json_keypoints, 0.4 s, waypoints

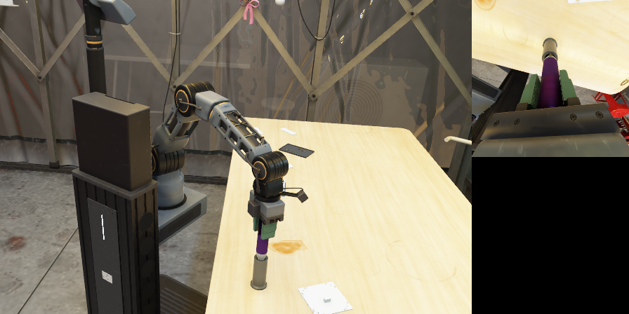R -89 -486 948, 0 0 -100, -51 -86 0, 32. Base. Camera -990 -941 1613, 77 48 -41, 54 -84 5
{"arm": {"points": [-89.0, -486.6, 1067.6, -75.7, -464.1, 947.6, -102.2, -508.8, 947.6]}, "base": [0.0, 0.0, 0.000]}

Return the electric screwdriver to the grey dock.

{"arm": {"points": [-88.8, -486.7, 1060.2, -83.5, -477.8, 940.3, -93.6, -495.0, 940.2]}}
